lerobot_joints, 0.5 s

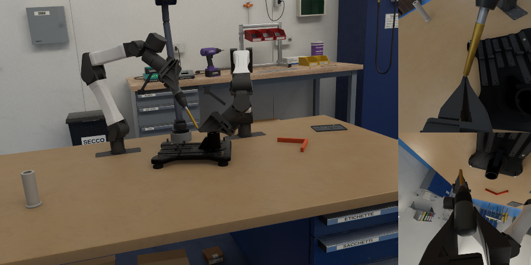R joints 53 -22 102 45 92 -35, 285 -54 1044, 52 64 -57, -84 26 -48, 37. L joints 21 24 90 50 43 79, 386 9 906, -9 -75 -66, -80 45 -40, 1. Camera 1686 -300 1251, -94 22 -26, 24 97 -6
{"right_j1.pos": 52.8, "right_j2.pos": -22.0, "right_j3.pos": 101.9, "right_j4.pos": 44.7, "right_j5.pos": 91.8, "right_j6.pos": -34.5, "right_grip.pos": 50, "left_j1.pos": 21.1, "left_j2.pos": 23.7, "left_j3.pos": 90.4, "left_j4.pos": 50.3, "left_j5.pos": 43.0, "left_j6.pos": 79.1, "left_grip.pos": 2}

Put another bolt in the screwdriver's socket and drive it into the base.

{"right_j1.pos": 52.8, "right_j2.pos": -22.0, "right_j3.pos": 101.9, "right_j4.pos": 44.7, "right_j5.pos": 91.8, "right_j6.pos": -34.5, "right_grip.pos": 37, "left_j1.pos": 20.7, "left_j2.pos": 23.7, "left_j3.pos": 90.7, "left_j4.pos": 49.8, "left_j5.pos": 42.7, "left_j6.pos": 79.0, "left_grip.pos": 22}
